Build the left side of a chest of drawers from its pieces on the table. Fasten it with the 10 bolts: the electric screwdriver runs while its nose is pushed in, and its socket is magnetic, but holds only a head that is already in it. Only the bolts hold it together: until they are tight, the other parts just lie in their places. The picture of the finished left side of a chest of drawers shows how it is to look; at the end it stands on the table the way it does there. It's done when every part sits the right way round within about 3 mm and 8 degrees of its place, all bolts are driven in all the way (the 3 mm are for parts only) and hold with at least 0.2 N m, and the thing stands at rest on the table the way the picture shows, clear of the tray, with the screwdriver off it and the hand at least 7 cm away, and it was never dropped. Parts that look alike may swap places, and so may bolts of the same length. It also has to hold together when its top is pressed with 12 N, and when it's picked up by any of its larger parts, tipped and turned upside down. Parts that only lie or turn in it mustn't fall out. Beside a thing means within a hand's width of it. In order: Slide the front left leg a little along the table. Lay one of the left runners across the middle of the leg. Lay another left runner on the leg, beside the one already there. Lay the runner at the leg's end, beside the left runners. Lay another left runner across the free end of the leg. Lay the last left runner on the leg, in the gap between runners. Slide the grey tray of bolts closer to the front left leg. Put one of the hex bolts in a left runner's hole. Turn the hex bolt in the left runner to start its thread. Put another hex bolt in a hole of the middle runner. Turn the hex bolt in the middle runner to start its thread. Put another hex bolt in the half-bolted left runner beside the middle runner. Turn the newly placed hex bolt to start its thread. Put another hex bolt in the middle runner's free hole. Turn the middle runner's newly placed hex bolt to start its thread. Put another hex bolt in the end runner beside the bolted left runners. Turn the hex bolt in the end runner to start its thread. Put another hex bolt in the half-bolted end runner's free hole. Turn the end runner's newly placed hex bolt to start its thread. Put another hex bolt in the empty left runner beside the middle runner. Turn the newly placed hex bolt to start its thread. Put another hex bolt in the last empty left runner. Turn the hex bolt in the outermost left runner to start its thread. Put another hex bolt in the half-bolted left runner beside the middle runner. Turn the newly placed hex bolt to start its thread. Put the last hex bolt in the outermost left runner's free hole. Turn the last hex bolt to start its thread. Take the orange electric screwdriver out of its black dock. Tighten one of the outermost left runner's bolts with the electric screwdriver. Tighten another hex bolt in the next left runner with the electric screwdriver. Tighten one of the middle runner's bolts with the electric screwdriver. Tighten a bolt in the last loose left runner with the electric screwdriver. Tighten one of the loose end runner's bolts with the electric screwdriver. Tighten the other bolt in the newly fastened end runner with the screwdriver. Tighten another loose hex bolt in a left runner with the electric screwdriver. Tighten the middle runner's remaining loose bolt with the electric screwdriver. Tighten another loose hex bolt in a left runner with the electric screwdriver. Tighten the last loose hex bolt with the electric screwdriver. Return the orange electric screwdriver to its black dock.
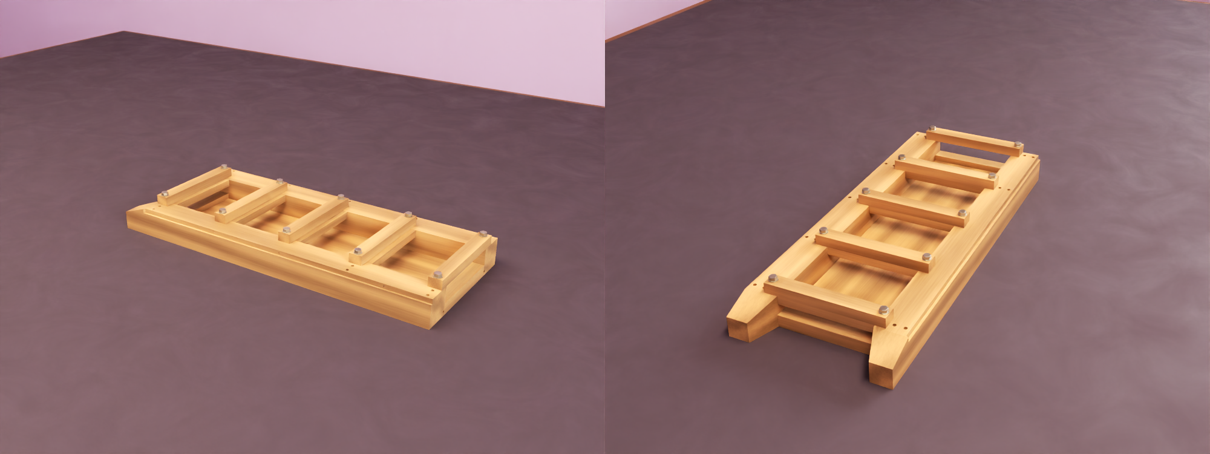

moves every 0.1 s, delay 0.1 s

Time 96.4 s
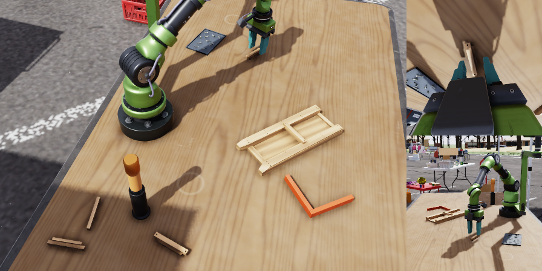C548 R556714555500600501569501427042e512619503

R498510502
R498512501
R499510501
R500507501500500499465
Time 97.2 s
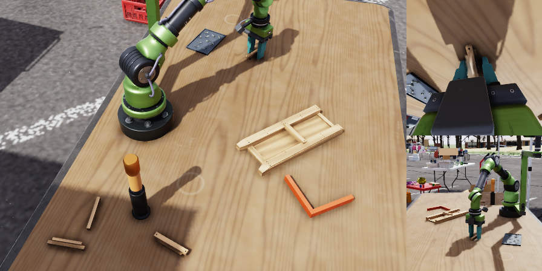C548 R556720556501600501569500427022e513621505

hold
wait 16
R500499500
R501496499
R502491497499498500500
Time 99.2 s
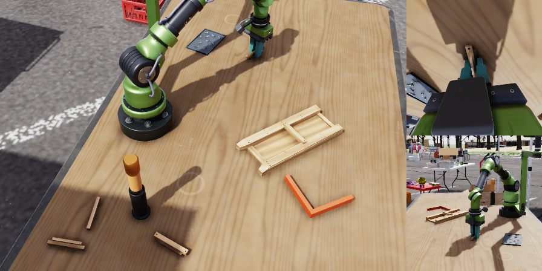C548 R556719556501600500569500427015e513621505

R503485494499495500500
R505480487500492500500
R508478478500488500500
R511481469499485500500
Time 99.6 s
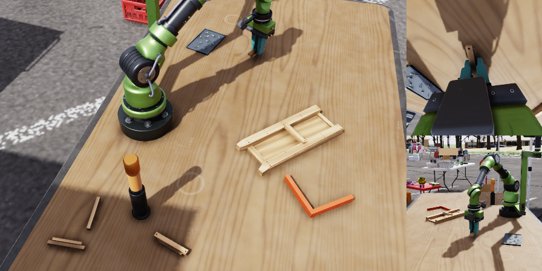C548 R557712551501600500575499434015e512616499

R514487462498484500500
R516492458498483500500
R516495457499483500500
R517497456499483500500
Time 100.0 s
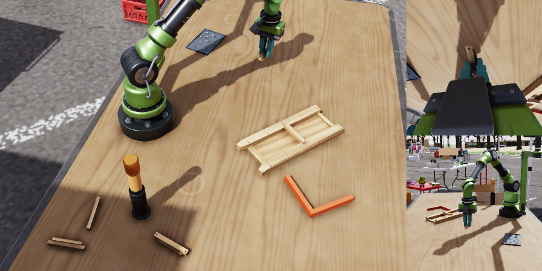C548 R563707535501600498589498455015e512611489

R516499456498483500500
R517499456498483499500
R518499456499483500500
R518500455499482500500
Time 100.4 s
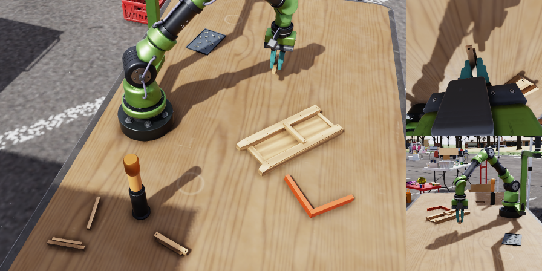C548 R570706515502600497598497479015e514609478

R516501454498482500500
R515501454498483500500
R516500455498483500500
R516500456498483500500
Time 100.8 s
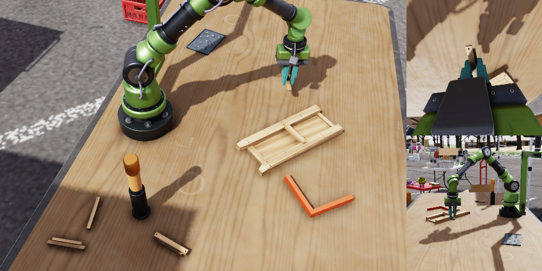C548 R577706495502600496600498506015e515609468

R516500456498483500500
R517500456499483500500
R517500455499482500500
R515503457498483500500
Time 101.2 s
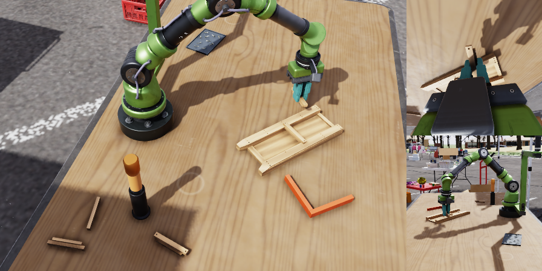C548 R584706476503600495595498532015e517612459

R513506462498486500500
R511508470498489500500
R508510479499492500500
R505509488499495500500
